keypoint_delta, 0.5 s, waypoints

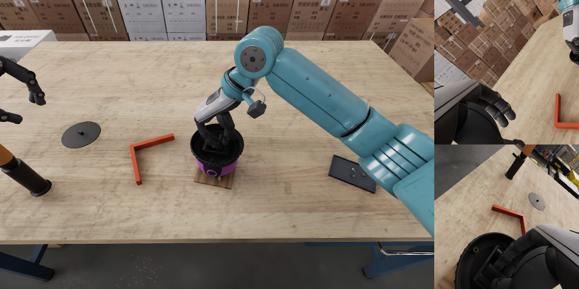R 4 379 332, 20 98 -6, -96 21 21, 9, tips 15 33 124, 25 56 126, 6 57 125. L -340 244 292, 9 98 18, -42 20 -89, 30, tips 15 -24 124, 24 -69 125, 7 -69 125. Base. Head 0 50. Camera 497, 0 77 64, 100 0 0

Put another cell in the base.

R500500500505499499495502501t500498500i500502500m500503500 L498501501500501495504499503t500500500i500500500m500500500 B500500500
